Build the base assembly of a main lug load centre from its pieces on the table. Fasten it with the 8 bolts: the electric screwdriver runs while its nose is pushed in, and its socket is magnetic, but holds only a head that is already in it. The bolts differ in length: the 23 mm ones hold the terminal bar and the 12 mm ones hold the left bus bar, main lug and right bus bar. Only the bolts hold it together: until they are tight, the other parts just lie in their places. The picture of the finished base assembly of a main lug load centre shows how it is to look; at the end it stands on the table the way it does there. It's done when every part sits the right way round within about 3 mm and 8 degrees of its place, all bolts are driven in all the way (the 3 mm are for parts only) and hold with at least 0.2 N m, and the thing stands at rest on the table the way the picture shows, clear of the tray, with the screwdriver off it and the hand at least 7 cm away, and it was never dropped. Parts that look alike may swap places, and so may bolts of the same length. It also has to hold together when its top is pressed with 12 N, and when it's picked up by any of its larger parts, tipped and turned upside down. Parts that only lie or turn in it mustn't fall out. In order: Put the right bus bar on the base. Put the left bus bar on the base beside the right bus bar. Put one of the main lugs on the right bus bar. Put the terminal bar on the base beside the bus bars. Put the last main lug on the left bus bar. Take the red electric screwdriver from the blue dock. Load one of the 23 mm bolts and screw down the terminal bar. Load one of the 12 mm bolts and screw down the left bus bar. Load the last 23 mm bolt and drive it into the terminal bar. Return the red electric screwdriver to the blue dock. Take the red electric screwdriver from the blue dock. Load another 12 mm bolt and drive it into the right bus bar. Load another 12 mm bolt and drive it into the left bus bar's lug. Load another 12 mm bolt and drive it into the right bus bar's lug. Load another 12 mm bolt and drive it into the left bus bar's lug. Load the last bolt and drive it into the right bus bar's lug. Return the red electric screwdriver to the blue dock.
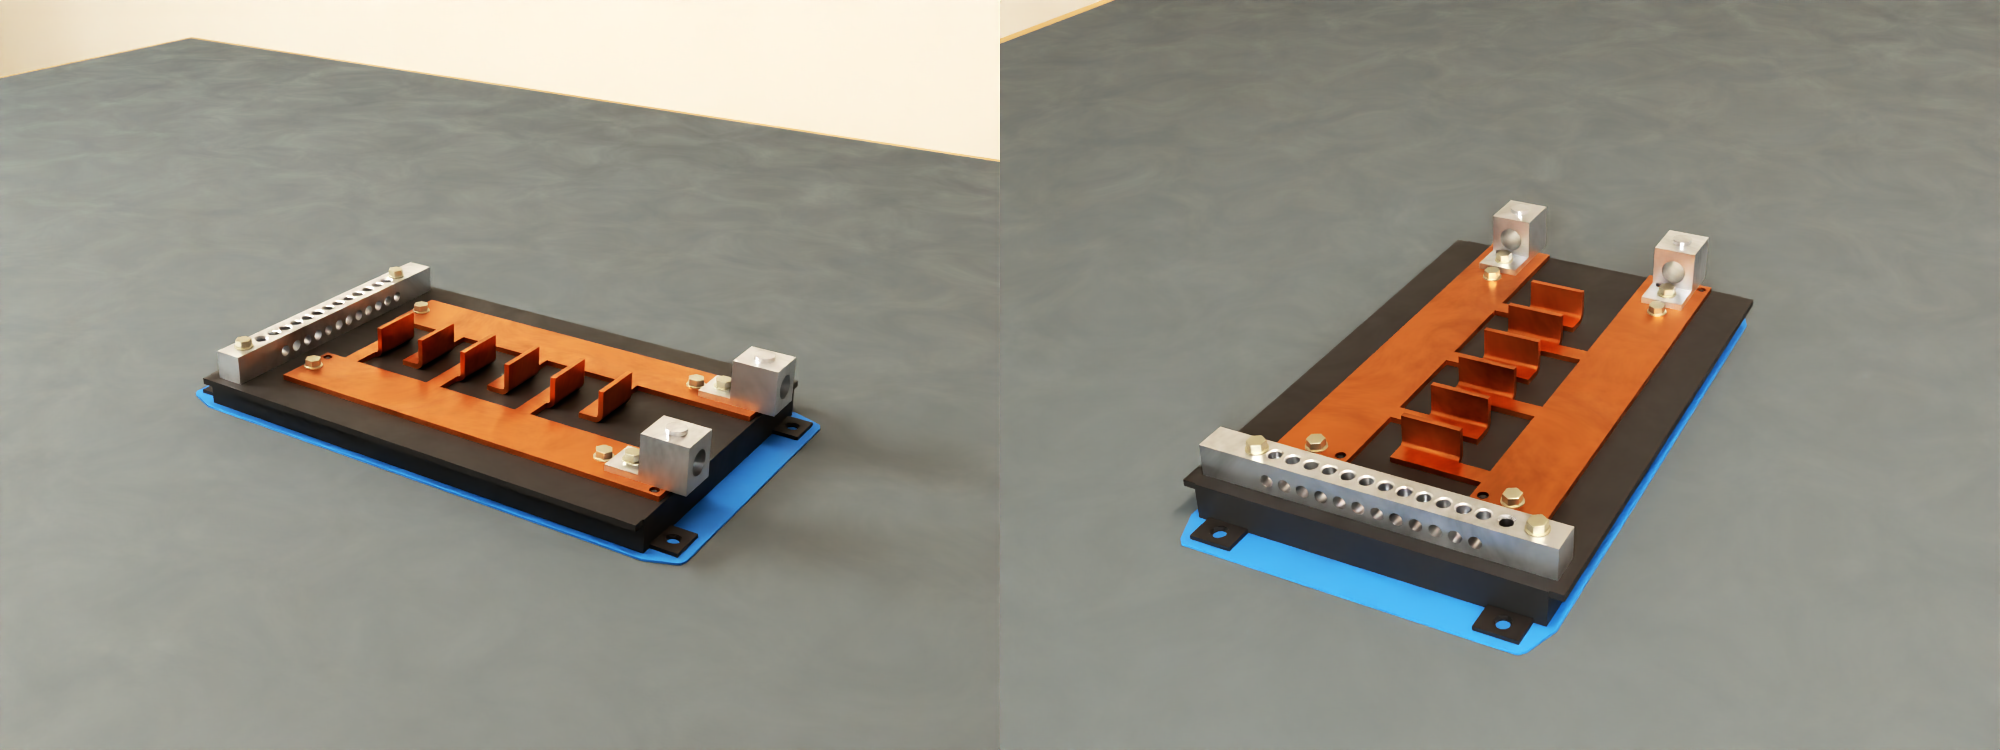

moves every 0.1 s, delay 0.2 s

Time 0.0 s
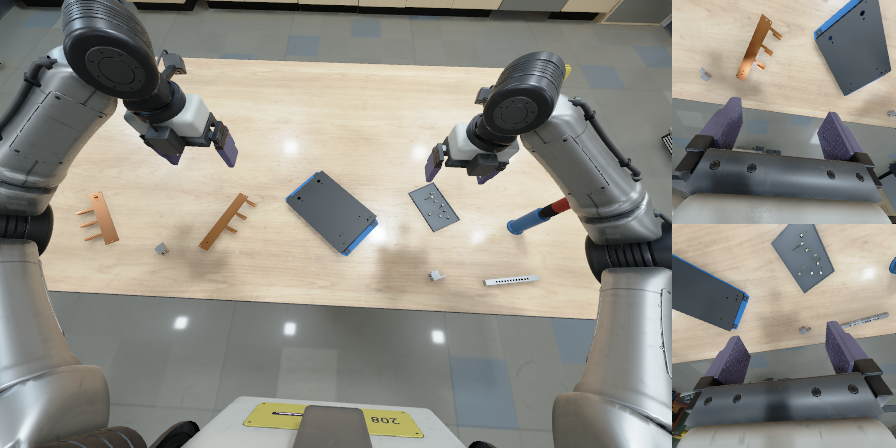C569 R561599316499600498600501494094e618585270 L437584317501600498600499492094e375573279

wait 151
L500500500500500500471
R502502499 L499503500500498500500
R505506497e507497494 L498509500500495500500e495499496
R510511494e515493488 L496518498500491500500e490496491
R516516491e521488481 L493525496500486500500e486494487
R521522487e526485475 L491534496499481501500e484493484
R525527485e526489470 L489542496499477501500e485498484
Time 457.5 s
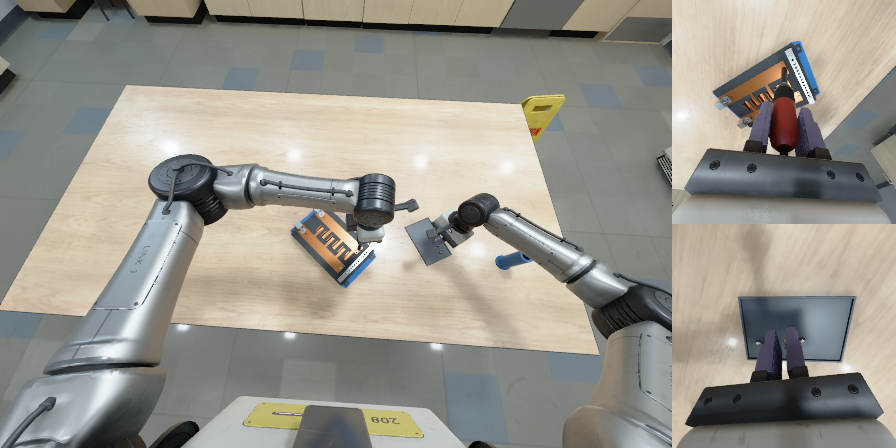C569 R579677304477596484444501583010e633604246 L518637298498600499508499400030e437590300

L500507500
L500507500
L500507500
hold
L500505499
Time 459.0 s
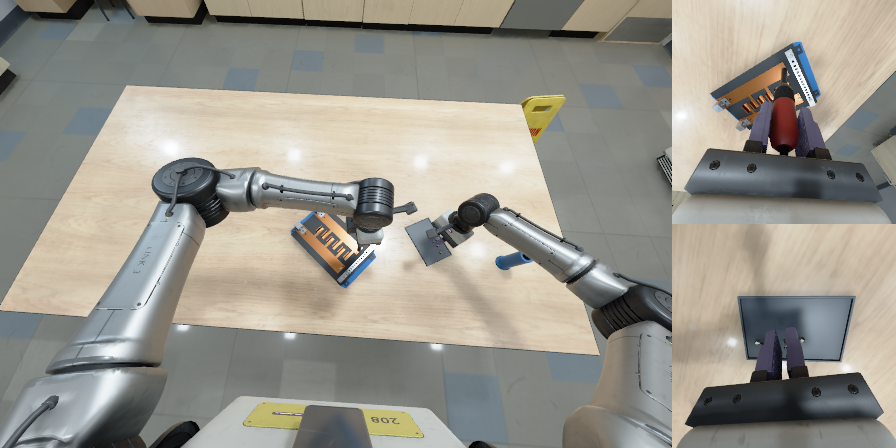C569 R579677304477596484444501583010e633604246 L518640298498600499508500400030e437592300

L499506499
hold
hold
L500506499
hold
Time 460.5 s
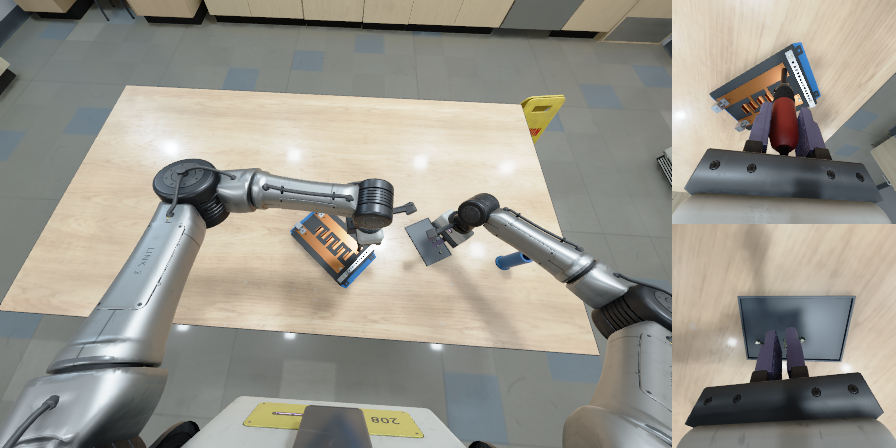C569 R579677304477596484444501583010e633604246 L519641298498600499508499400030e437592300

hold
hold
hold
hold
hold
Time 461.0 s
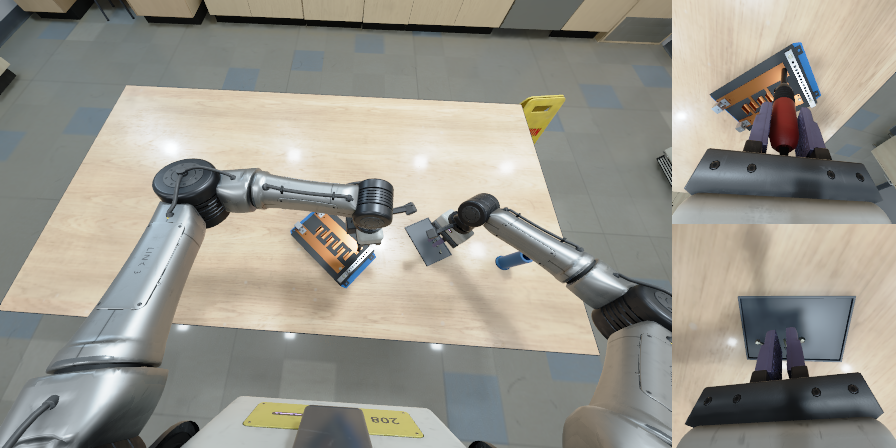C569 R579677304477596484444501583010e633604246 L519641298499600499508499400030e437592300

hold
Le501547484
hold
hold
hold
L499506499
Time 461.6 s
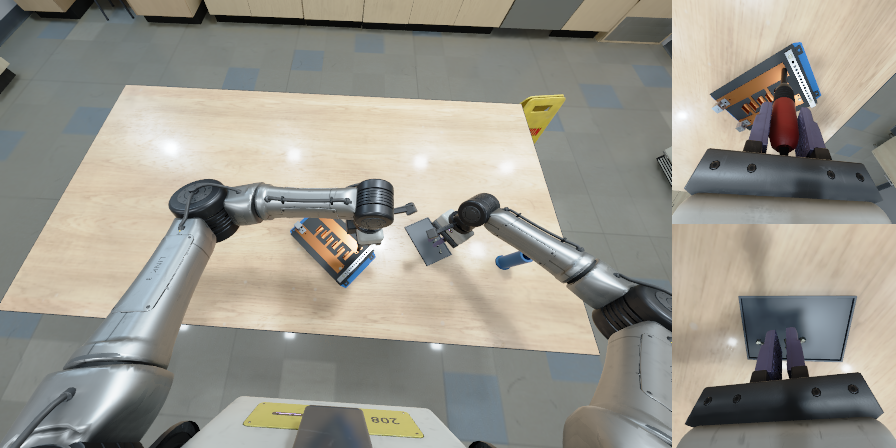C569 R579677304477596484444501583010e633604246 L519641298498600500508500400030e437603296

hold
hold
hold
hold
hold
hold
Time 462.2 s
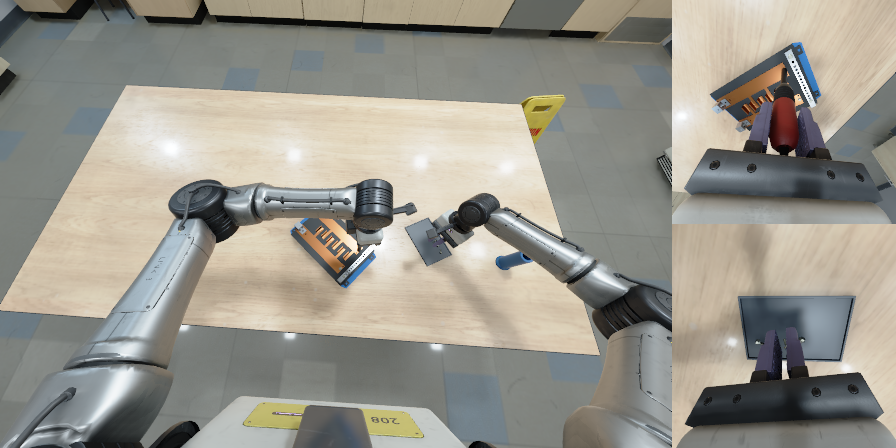C569 R579677304477596484444501583010e633604246 L518641298499600500508500400030e437603296

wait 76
R500502499 L500505499
R499504499 L500503500
R499507498 L500499500
R500509499 L500494500
R500509499 L500488500
R500508500 L500481502
R500506501 L499477509
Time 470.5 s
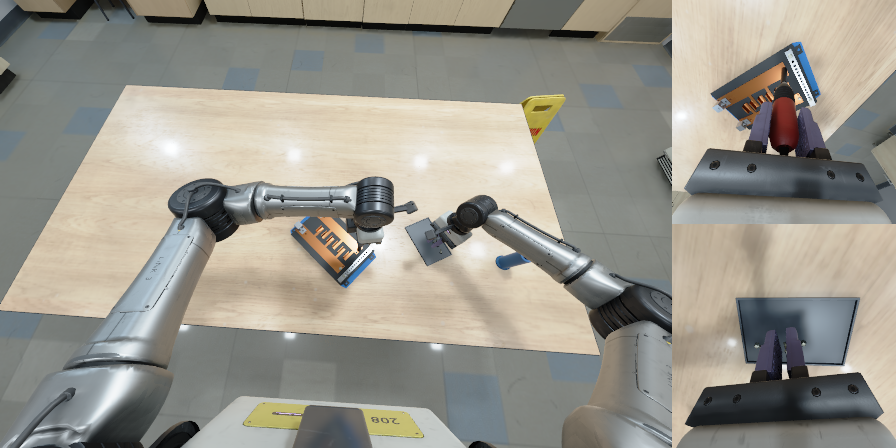C569 R578679304477596484444501583010e633605246 L519640298498600499508499400030e437603296

R500505501 L498477517
R500503500 L496480528
R500503500 L495483538500500501500
R500503500 L495486546
L496488549
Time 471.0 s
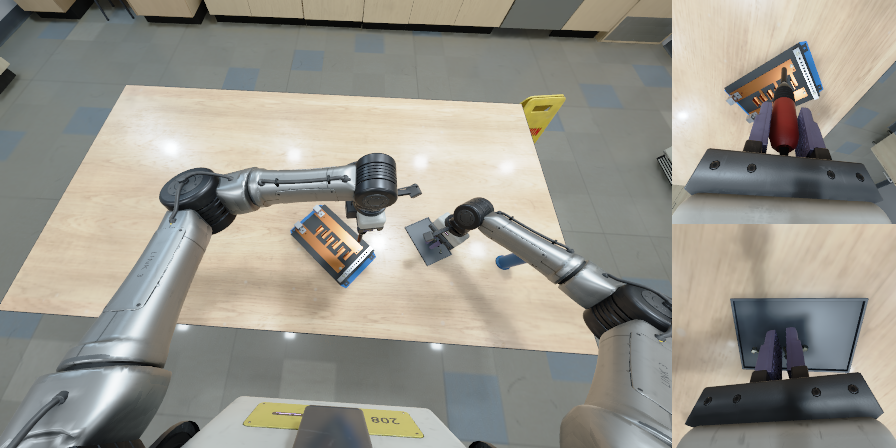C569 R578682304477596484444501583010e632607246 L518629305499600499508499400030e437596299

R500502500 L497490545
R499502500500500500490 L497492538
L498495527
L498497517
L499498508
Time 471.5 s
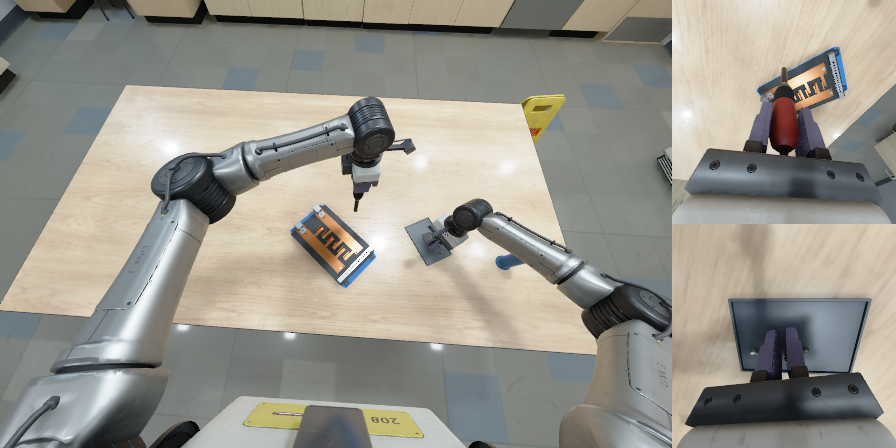C569 R578684304477596484444501583010e631607246 L515623328498600499508499400030e439589301

L500499503
hold
hold
hold
hold
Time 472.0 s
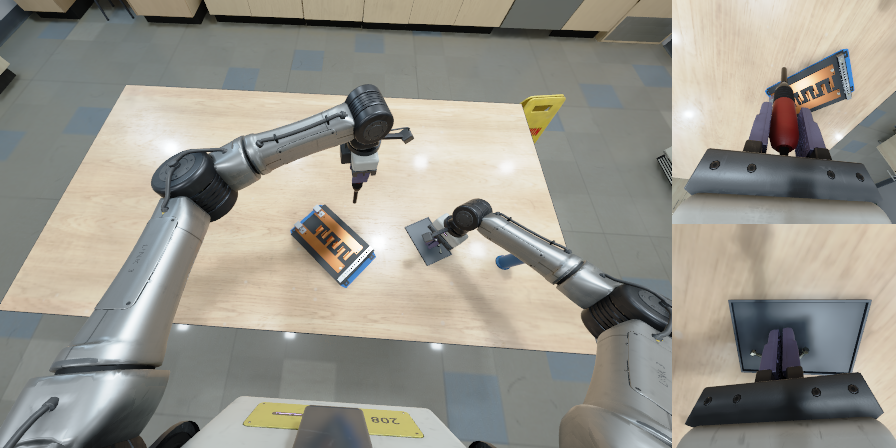C569 R578684304477596484444501583003e631607246 L515623333498600499508499400030e440588301

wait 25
R500500500
R500498500
R500494500
R496491502502500499500
R491489505505499498500
R482489509510496496500
R473491511515494493500
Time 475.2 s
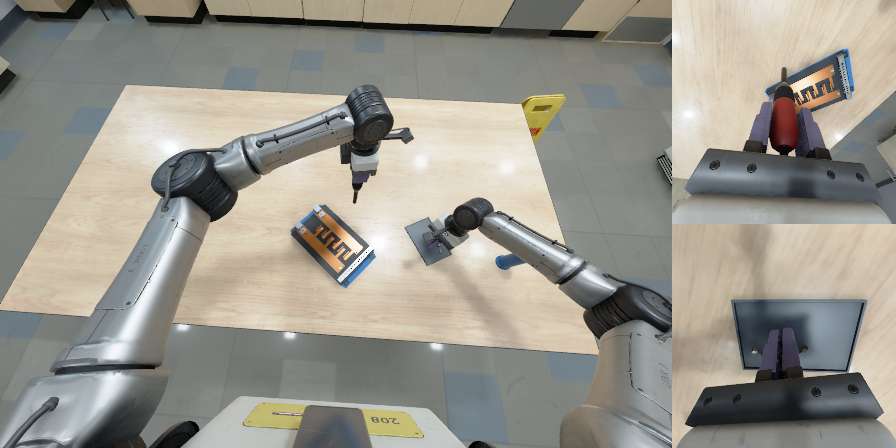C569 R578682304478596485444500583003e632607246 L515623333498600499508499400030e440588301

R464494513519493490500
R458496516522492489500
R455497518523491487500
R454496519523491485500
R454496518522491484500
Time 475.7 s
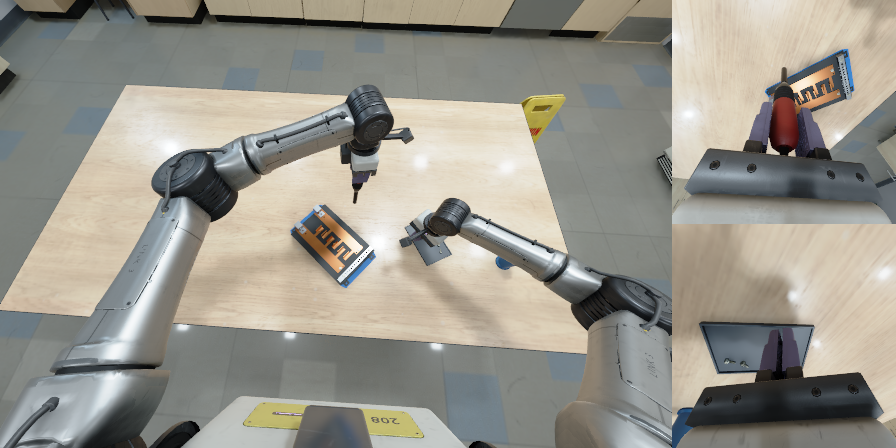C569 R562677310492599511435486574003e627609251 L515623333498600499508499400030e440588301

R455496517522491483500 L500498500
R455495517521492482500e455513530 L500494500
R454493518521493481500 L500488499
R454492519520493480500 L499486500
R455493518519494480500 L499489500
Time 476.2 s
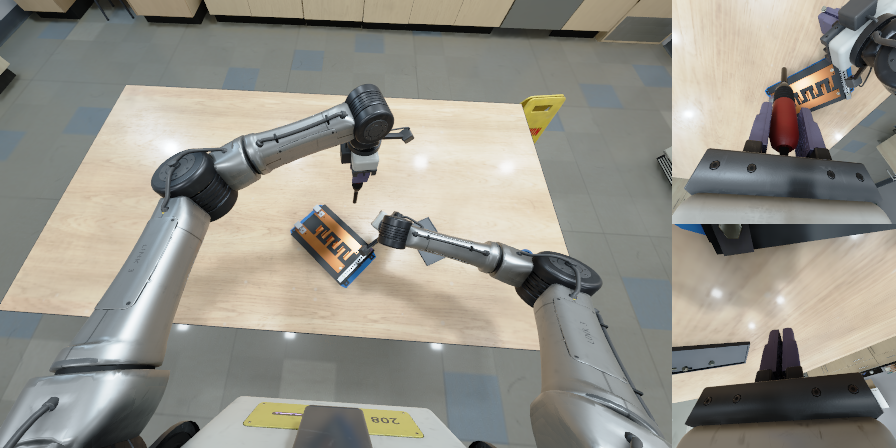C569 R538675319515586550419482555003e608617265 L515622332498600499508499400030e440587301

R460494515516495481500 L500497500
R467496511513497484500 L500503500
R477498508510498488500 L500509500
R486499505506499492500 L499512500500500501500
R494499503503499496500 L500509500
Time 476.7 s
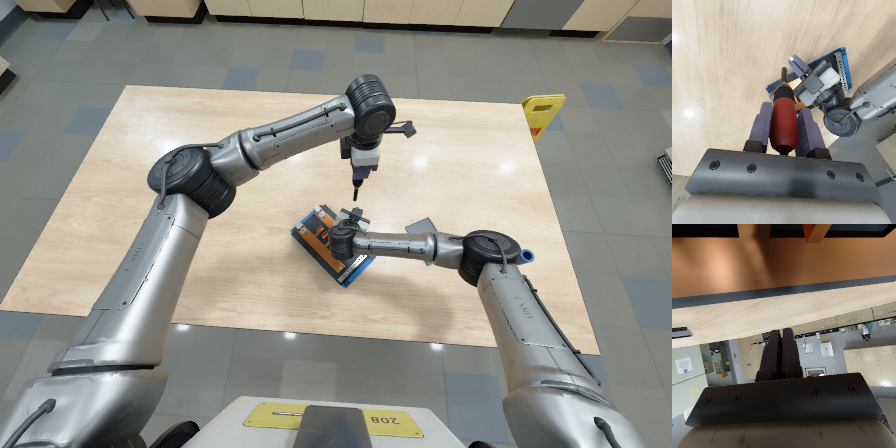C569 R516672328533557575410496543003e580621277 L515618333498600499508499400030e440586302

hold
hold
R500500500 L500499500
hold
hold
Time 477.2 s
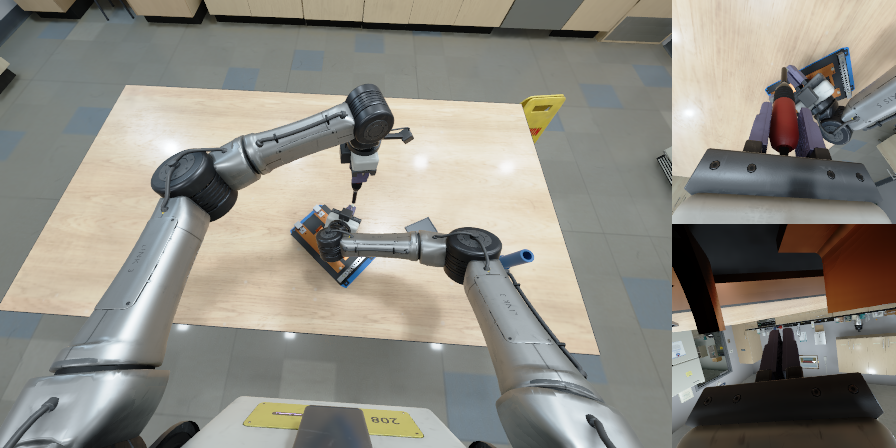C569 R512671330536549579409500541003e574621278 L515622332497600499508499400030e440587301

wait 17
R500500501
R501499502
R501498502
R501497502
R501496502
R501496502
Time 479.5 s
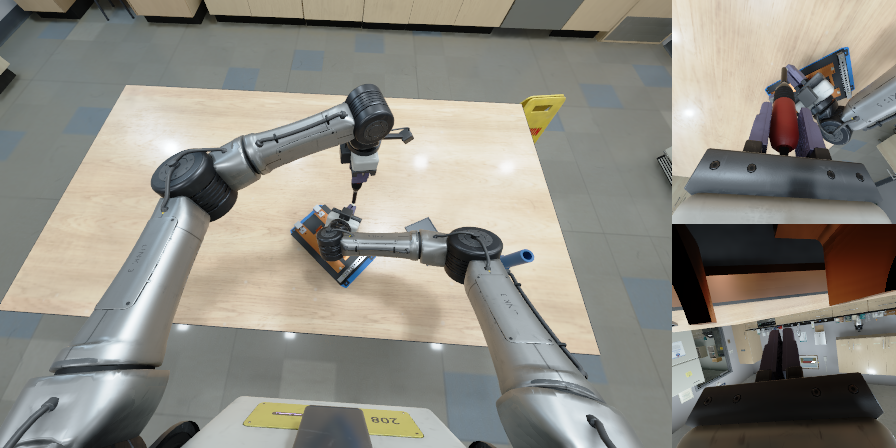C569 R513671330536549579409500542003e574621279 L515622332497600499508499400030e440587301

R501497501
hold
R500498500
R500498501
hold
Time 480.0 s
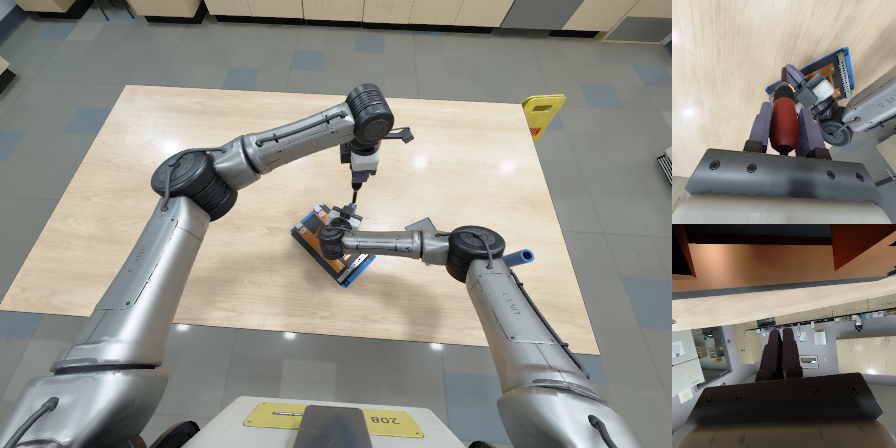C569 R513670331536550579409500541003e575620279 L515622332497600499508499400030e440587301

R500499502 L500501500500499500500
R499499501 L500501500500496500500
R498499500 L500500500500493500500e499498500
R499499499 L500500500499488500500
R501499498 L500501501500485499500
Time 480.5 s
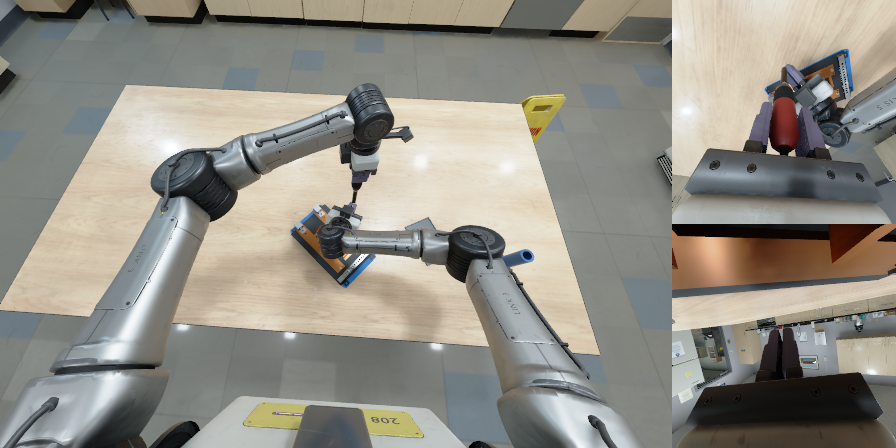C569 R513670331536550579409500542003e575620279 L515622332497600500510500401030e440587301

R502499499 L500501500500484499500
R502499500 L500500500501484500500
R500499501 L499501500501483500500
R499499501 L499501500500483500500
L499501500500484501500
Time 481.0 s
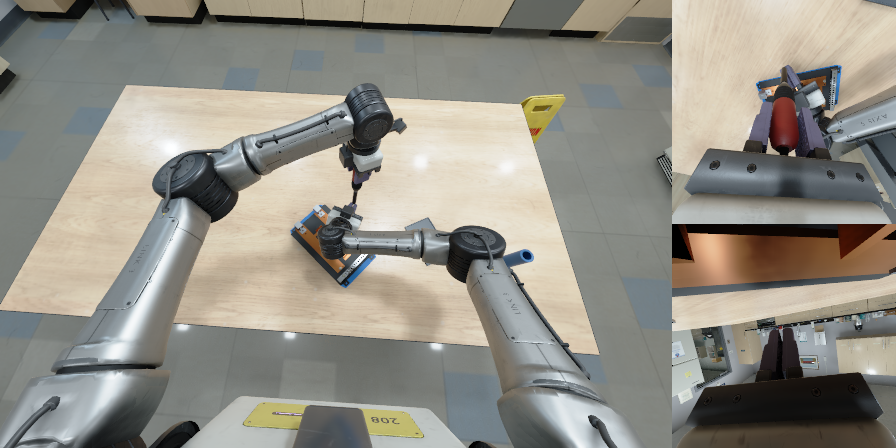C569 R513670331536550579409500541003e575620279 L514622332498600498538499408030e440588301

L500500500500484501500
L501500500500484500500
L500500500500484500500
L500500500500484500500
L500500500500483500500
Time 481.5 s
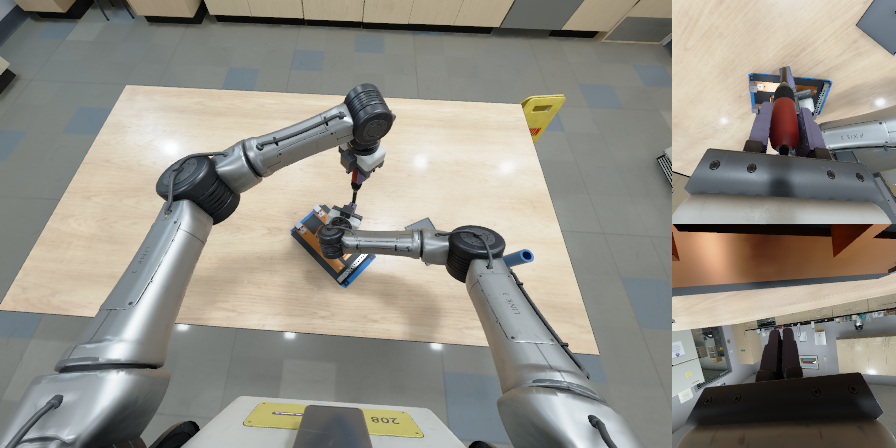C569 R513670331536550579409500541003e575620279 L514622332498600497564499423030e440590301

L501500500500483500500e501500500
L501500500500484500500
L501500500500484500500
L500501500500484500500e499497501
L500500500500484500500e497491503
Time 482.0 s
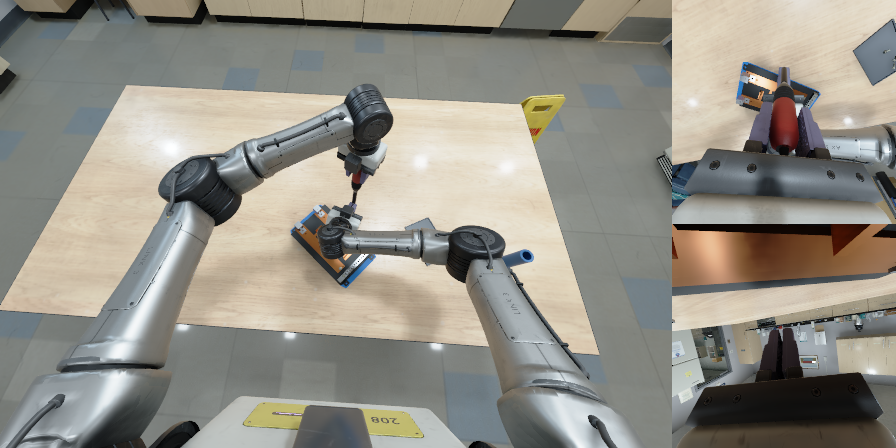C569 R513667330536550579409500542003e575618277 L514620330499600497584499446030e440588299

L500498501500484500500
L500499501500490500500
R501499500 L500499501
L500499500
L500499500500500500500
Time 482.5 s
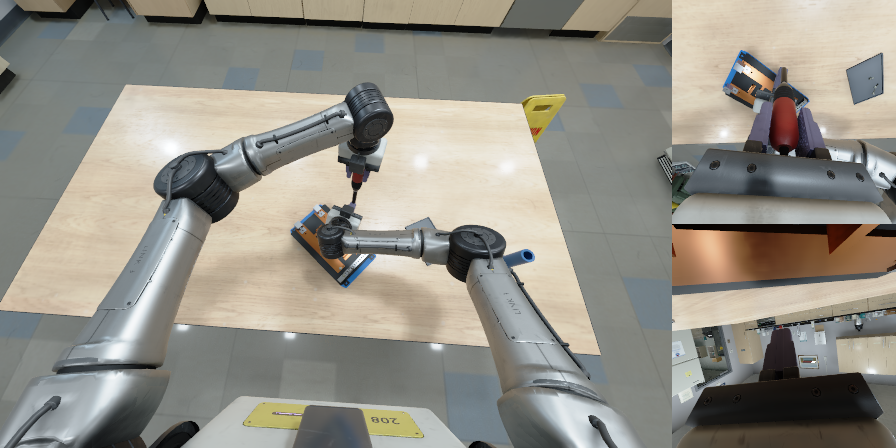C569 R513669331536550579409500541000e575620279 L514622331500600497595499468030e440589301

hold
hold
hold
hold
hold
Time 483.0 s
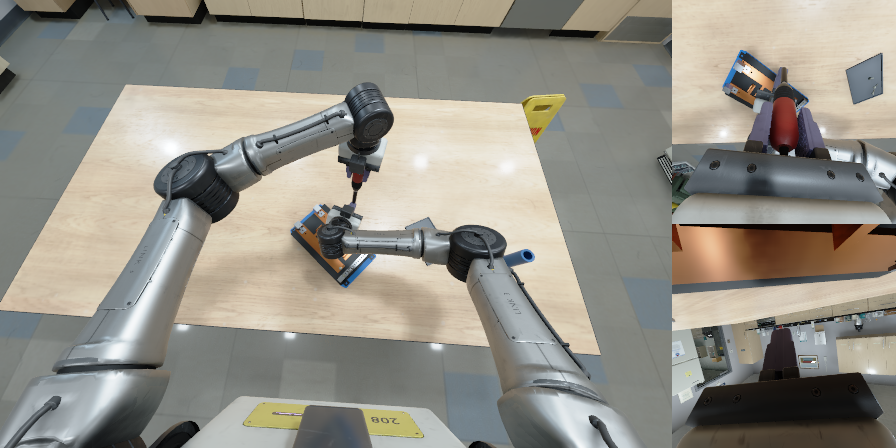C569 R513669331536550579409500541000e575620279 L514622331500600497595499468030e440589301

hold
hold
hold
hold
hold
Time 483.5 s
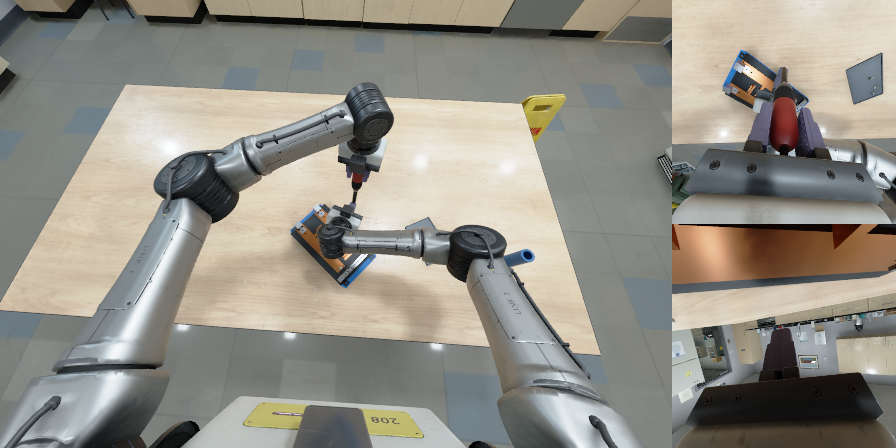C569 R513668331536550579409500542000e575620279 L514622331500600497595499468030e440589301

hold
hold
hold
hold
hold
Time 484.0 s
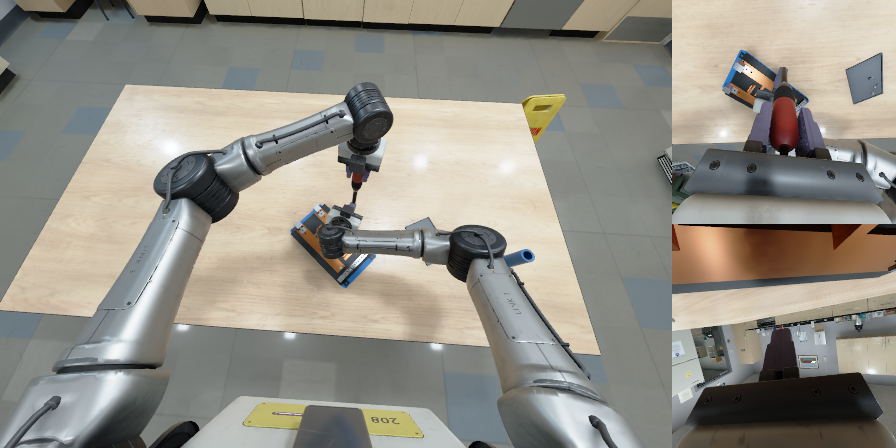C569 R513669331536550579409500541000e575620279 L514622331500600496595499468030e440589301

hold
hold
R500500500500500500514
R500500500500500500513
hold
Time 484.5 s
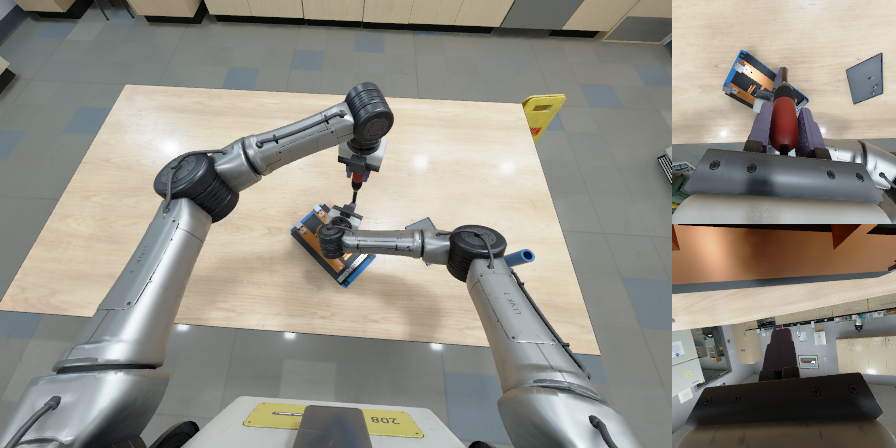C569 R513669331536550579409500542000e575620279 L514622331500600497595499468030e440589301

hold
hold
hold
hold
hold
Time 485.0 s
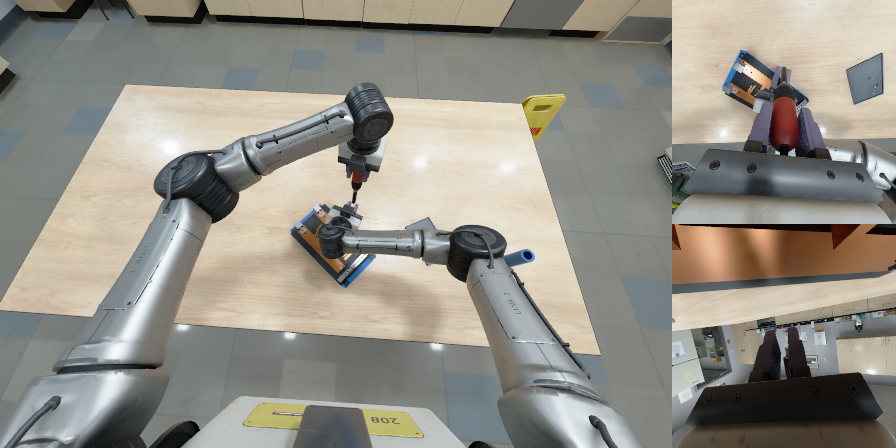C569 R513669331536550579409500541013e575620279 L514622331500600497595499468030e440589301

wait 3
R499500499
R498499496
R498499492500501501500
R499499489501502503500
R504500487501506509500
R511501486502510515500
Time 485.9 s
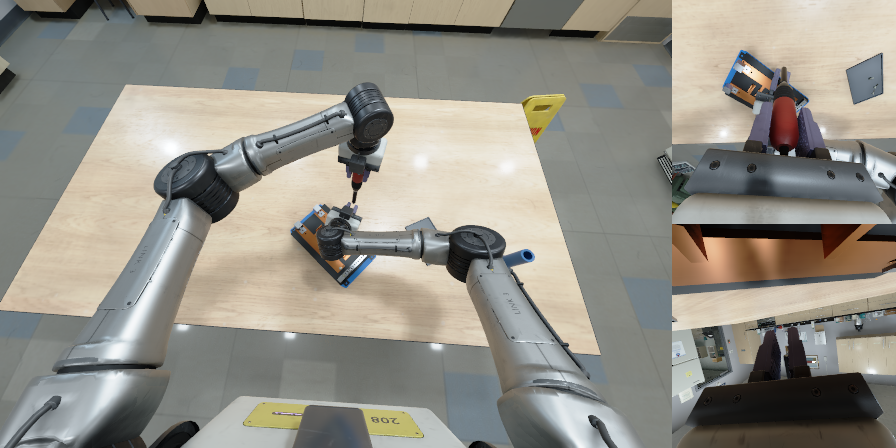C569 R513668330536550579409500542013e575620279 L514622331500600497595499468030e440589301

R519501488503514522500 L498500499500502500500
R525501491504518527500e528510480 L493500497500506500500
R530502493504522529500 L485502493500512500500
R531502493504524530500 L477503489500518500500
R531503492503525530500 L470504484500524500500
